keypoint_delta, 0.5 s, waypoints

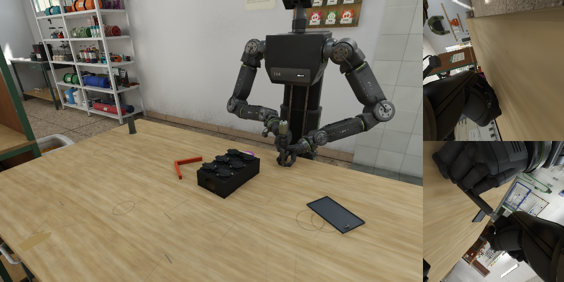R 251 459 891, -43 28 -86, 90 16 -40, 0, tips 30 54 86, 17 30 58, 4 26 62, -7 23 59, -18 23 58. L 285 572 944, -49 53 -69, 82 1 -58, 0, tips 15 -34 90, 16 -45 91, 6 -38 53, -9 -36 47, -18 -35 42. Base. Camera 577, -2 42 91, 100 5 0

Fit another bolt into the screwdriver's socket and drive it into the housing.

R500503500501500500501500500t499502499i501507489m500513487r498514486l499512479 L500500500t500494496i501506497r500500500l500500500 B500500500
